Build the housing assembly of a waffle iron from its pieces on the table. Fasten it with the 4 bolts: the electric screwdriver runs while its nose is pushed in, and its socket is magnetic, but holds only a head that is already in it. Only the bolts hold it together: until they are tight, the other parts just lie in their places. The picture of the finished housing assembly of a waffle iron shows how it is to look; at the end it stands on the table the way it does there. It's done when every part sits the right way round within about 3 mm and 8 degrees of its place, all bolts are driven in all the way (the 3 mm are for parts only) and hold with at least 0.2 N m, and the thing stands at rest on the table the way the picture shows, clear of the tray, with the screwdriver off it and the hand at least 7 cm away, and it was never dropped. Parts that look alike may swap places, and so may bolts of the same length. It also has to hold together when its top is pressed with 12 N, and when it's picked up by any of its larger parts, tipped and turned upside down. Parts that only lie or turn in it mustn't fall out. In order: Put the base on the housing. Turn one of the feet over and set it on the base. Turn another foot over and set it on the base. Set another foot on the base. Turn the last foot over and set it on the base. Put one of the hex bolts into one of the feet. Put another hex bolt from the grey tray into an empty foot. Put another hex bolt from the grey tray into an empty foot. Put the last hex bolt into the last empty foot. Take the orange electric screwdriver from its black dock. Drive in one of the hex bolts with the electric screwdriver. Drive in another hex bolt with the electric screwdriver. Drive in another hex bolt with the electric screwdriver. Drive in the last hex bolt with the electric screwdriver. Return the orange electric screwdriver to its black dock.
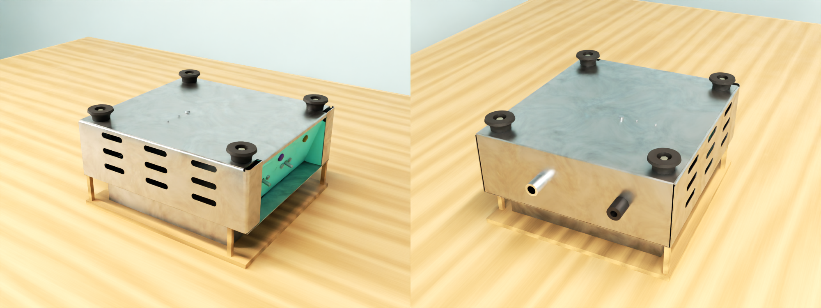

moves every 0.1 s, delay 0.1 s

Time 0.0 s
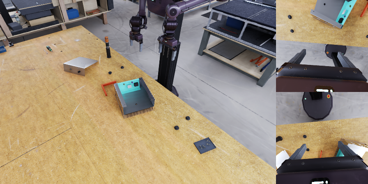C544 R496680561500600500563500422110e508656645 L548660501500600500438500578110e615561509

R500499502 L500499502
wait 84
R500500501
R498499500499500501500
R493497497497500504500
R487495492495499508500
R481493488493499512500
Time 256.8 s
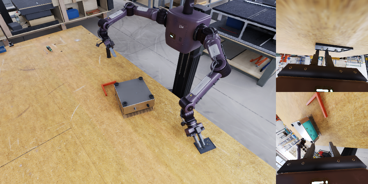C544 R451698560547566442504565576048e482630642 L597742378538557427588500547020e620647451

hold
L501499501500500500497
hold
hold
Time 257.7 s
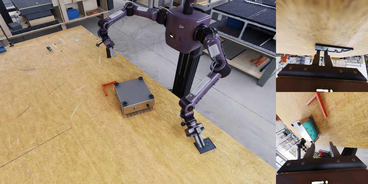C544 R451698560547566442504565576048e482630642 L597743378538557427588500547014e619648451

L500503501500500500503
L501503501500500501497
L501504501
hold
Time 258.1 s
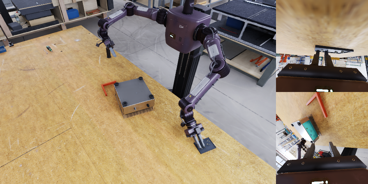C544 R451698560547566441504565576048e482630642 L597744378538556427588501547016e619648451

hold
L501504501501500500496
L501504501501500501508
hold
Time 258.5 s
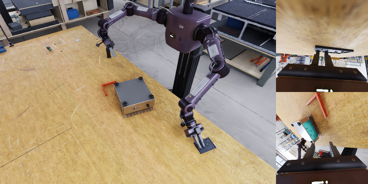C544 R451698560548566441504565576048e482630642 L597744378539556427588500547017e618648451

hold
L502501500501500500497
L501501501501500500497
hold
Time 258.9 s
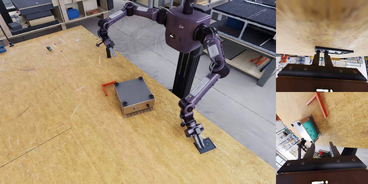C544 R451698560548566441504565576048e482630642 L597745378538557427588500547015e618648451

L501501500
hold
L501501500500501500497
L502501501500501500497
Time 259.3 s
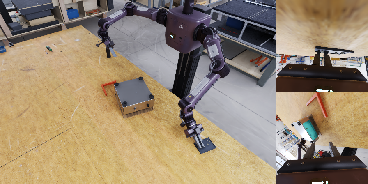C544 R451698560547566441504565576048e482630642 L597745378538557427588500547012e618648451

hold
hold
hold
hold
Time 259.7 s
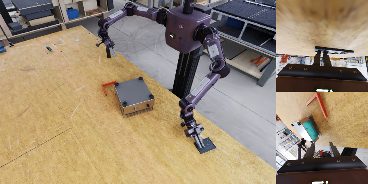C544 R451698560547566441504565576048e482630642 L597745378538557427589500546009e619648451

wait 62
L501501500500500500497
L501498500
L500495500501500501504
L498488500
L495481500500500502500
L491474499500501504500
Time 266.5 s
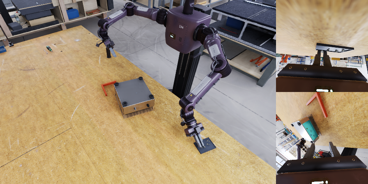C544 R451698560548566442504565576048e482630642 L596741378537558427589501546008e620647451

L485469498501501506500
L478465498502502508500
L473464498502503509500
L468465501502503510500e503484500
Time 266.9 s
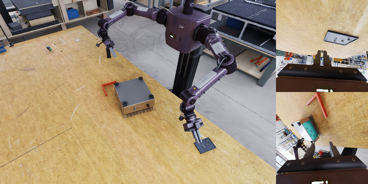C544 R451698560547566442504565576048e482630642 L586725377527564428589511543009e627638450

Re498497496 L465467505503504510500
L463469509504505510500e498488500
L463471512504506509500
L461472515504506509500
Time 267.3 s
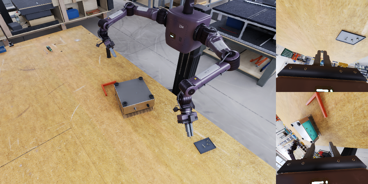C544 R451698560547566442504565576048e482630642 L569711381512571430590522537009e628633450

L461476518504506508500
L461478522505507507500
L460479525506508506500
L462481529507508505500
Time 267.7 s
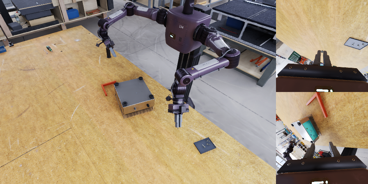C544 R451698560547566442504565576048e482630642 L554702388498576434591529531009e626630450

L463484532508508504500e483491500
L464488535509509502500
L466491537510510501500
L469495538512510500500
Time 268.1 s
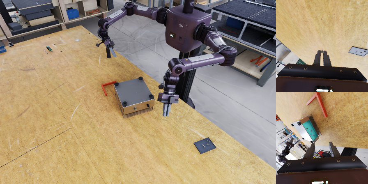C544 R451698560548566442504565576048e482629642 L535696405485584448593530521009e618626450

L472496540513509498500e474493503
L475498544515509497500e471485506
L478500547517510496500e471480508
L483503550520510494500e471481510
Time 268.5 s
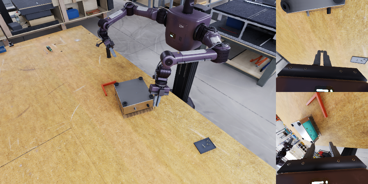C544 R451698560548566442504565576048e482630642 L523695425483594471597521512009e607621453

L489505552522510493500e470482511
L496509551524509493500e473487511
L502510548524508493500e476493510
L507512541522507493500e480500508
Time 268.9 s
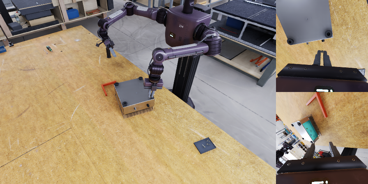C544 R451698560548566441504565576048e482630642 L520699447493599507600507504009e597614457

L509513533519506494500
L509514522513503496500
L507513513507501498500
L504509506504501499500
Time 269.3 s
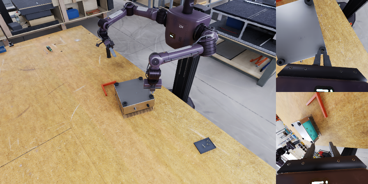C544 R451698560548566441504565576048e482630642 L522705458500596527600500499009e593617457

L502506501
L502503500
L502501500
hold
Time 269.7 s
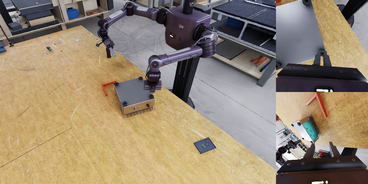C544 R451698560548566441504565576048e482630642 L522707458501596529600500498009e593618457

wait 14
L502502498
L502505496
L503508496
L503508498499500500500
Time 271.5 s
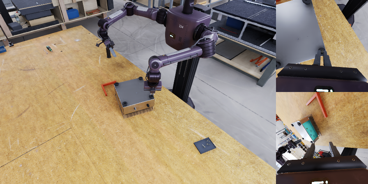C544 R451698560548566441504565576048e482630642 L523708457501596529600500498009e592620457

L502507499
L501505501
L501503501
L502502501
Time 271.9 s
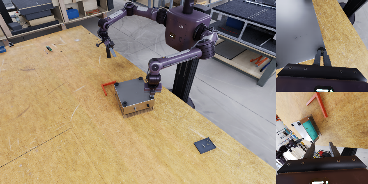C544 R451698560548566441504565576048e482630642 L523711457501596528600500498009e592621457

hold
hold
hold
hold
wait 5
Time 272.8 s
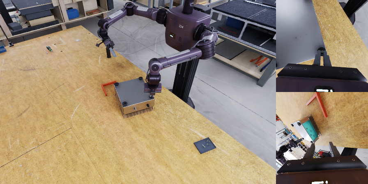C544 R451698560548566441504565576048e482630642 L523711457501596528600500498009e592621457

hold
hold
hold
hold
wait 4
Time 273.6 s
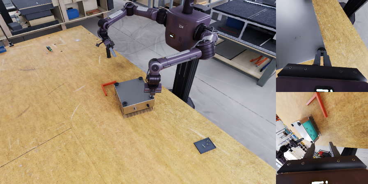C544 R451698560548566441504565576048e482630642 L523712457501596528600500498009e592621457

L501499500
L501498500
L501497500
L502496500
L502497500500500501500
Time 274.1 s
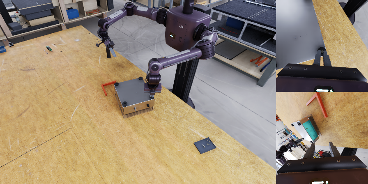C544 R451698560548566441504565576048e482630642 L523711457501596528600500498009e592621457

hold
L503500501
L502502501
L502503500
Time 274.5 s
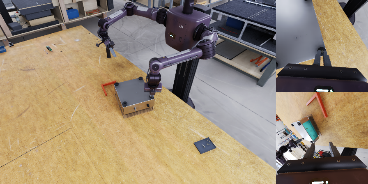C544 R451698560548566441504565576048e482630642 L523711457500596528600500498009e593621457

L502502500
L502501500
hold
hold
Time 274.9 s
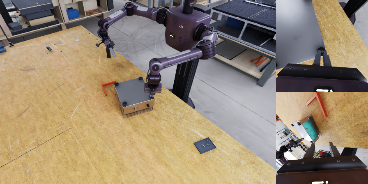C544 R451698560548566441504565576048e482630642 L523712457500596528600500498009e593621457

hold
hold
hold
hold
hold
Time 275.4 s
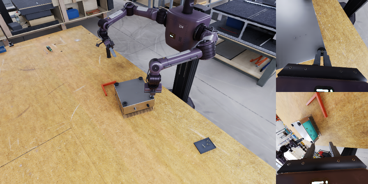C544 R451698560548566441504565576048e482630642 L523712457500596528600500498009e593621457

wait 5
L501500500
L500500500
L500500501
L501500501500500501514
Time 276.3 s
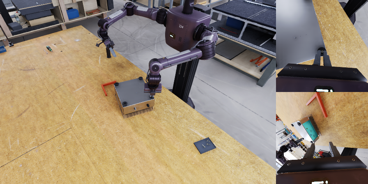C544 R451698560548566441504565576048e482630642 L523712457500596528600500498009e592621457

L501500500500500501507
L502500500
hold
hold
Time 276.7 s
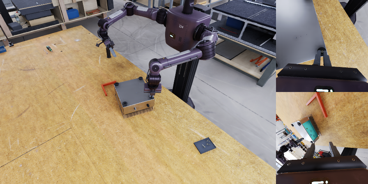C544 R451698560548566441504565576048e482630642 L522712457499596528600501498012e593621457

hold
hold
hold
hold
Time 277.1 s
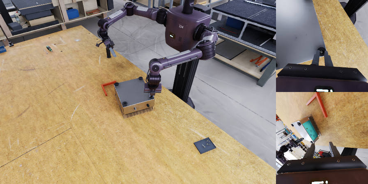C544 R451698560548566441504565576048e482630642 L522712457500596528600501498016e593621457

hold
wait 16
L502499500
L502497500
L501493500500499500500
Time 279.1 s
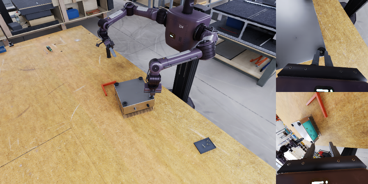C544 R451698560548566441504565576048e482630642 L523712457500596528600501498016e593621457

L501488501500496500500
L501484501499492500500
L500481501498485499500
L499481502498479499500
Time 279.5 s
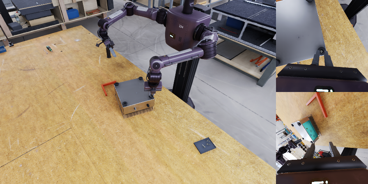C544 R451698560548566441504565576048e482630642 L522706457497596527600501508016e596619456

L499485503498474499500e511497497
L498491503498470499500
L497499504499469500500
L498507504499470500500
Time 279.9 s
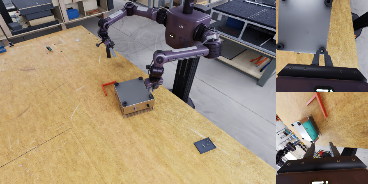C544 R451698560548566441504565576048e482630642 L521701459489597521588500548016e603620454

L499512503500473500500
L499513503501478501500
L500512502500485501500
L501508500500491500500
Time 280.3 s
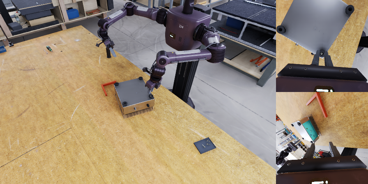C544 R451698560548566441504565576048e482630642 L520706460481597515564500577016e606625452

L501503500500496500500
hold
hold
hold
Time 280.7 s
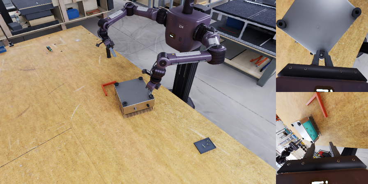C544 R451698560548566441504565576048e482630642 L519708460481597514559501581016e606626452

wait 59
R502499500500500500495
R503499497498497502500
R505498494496493505500 L502498500
R509498490492489509500 L502496500
R513498485489484512500 L501494500
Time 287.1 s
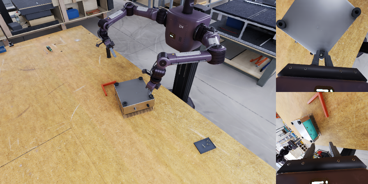C544 R452698558548566442495568573045e482630642 L519707460481597514559501580016e607625452

R518497481486479515495 L502492500
R521496476483476517500 L502490500500499501500
R522497474481476518496 L503487499499499502500
R523497473481476518500 L504484499499500503500
